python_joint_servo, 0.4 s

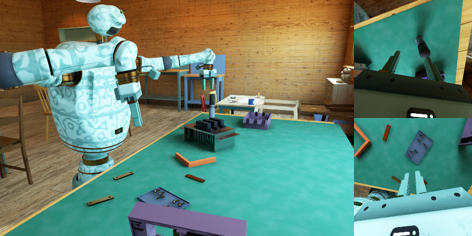R joints 107 67 -86 121 127 -108 63, 452 -289 252, 16 7 -99, 42 -91 0, 14. L joints 93 89 -72 60 127 -123 -17, 352 721 236, 0 1 -100, 49 87 1, 62. Torso joints 278. Base. Camera 880 -937 445, -40 88 -23, 91 41 -1
right.servo_j([1.859, 1.173, -1.498, 2.110, 2.216, -1.881, 1.107])
right.gripper.move(0.014)
left.servo_j([1.620, 1.549, -1.262, 1.044, 2.208, -2.139, -0.296])
left.gripper.move(0.062)
torso.move(0.278)
base.move(0.000, 0.000, 0.000)

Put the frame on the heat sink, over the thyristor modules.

left.servo_j([1.618, 1.581, -1.258, 1.111, 2.242, -2.165, -0.245])
